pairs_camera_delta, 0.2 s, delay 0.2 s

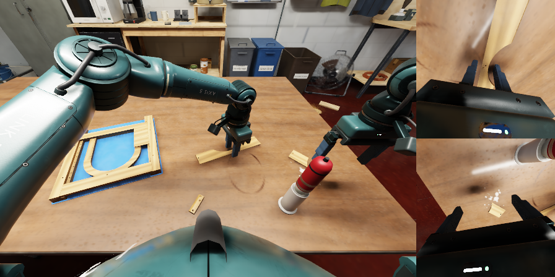R 340 52 396, -1 72 69, -100 -1 0, 110. L 83 37 544, -1 72 69, -38 -64 66, 36. Base. Head 0 44. Camera 426, 0 -72 -69

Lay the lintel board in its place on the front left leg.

R: rotation rx=-0.2 ry=+0.0 rz=-0.1 | L: position x=+1 y=+3 z=+3 rotation rx=+0.0 ry=+0.0 rz=+0.0
